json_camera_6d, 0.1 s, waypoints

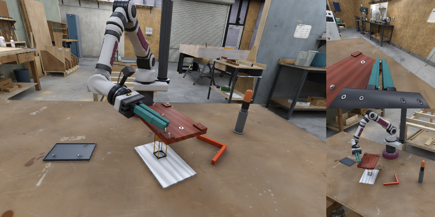R 0 39 445, 81 48 -35, -52 28 -81, 6. Camera 407, 7 -92 -38
{"arm": {"position": [0.000, 0.039, 0.445], "rotation": [0.292, -0.833, -0.471, -0.516, 0.277, -0.810], "gripper": 0.006}}

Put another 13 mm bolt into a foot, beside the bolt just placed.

{"arm": {"position": [0.000, 0.038, 0.447], "rotation": [0.292, -0.833, -0.471, -0.516, 0.277, -0.810], "gripper": 0.000}}
